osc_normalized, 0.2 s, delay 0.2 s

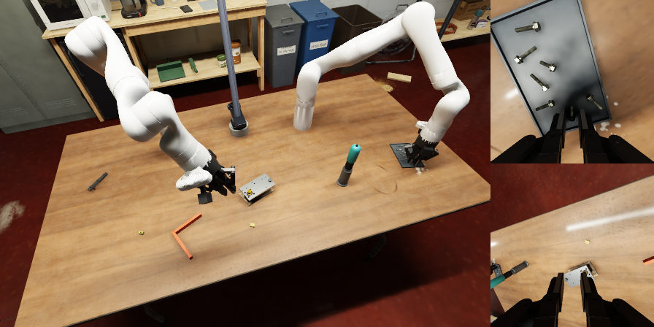R 569 -160 320, 4 40 -92, -25 -89 -40, 21. L 461 684 29, 0 0 -100, 53 85 0, 16. Camera 1001 -186 923, -64 13 -76, 26 96 -5

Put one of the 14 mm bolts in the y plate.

[0.000, 0.000, 0.000, 0.000, 0.000, 0.000, 0.51, 0.003, 0.000, -0.005, 0.000, 0.000, 0.000, 0.82]
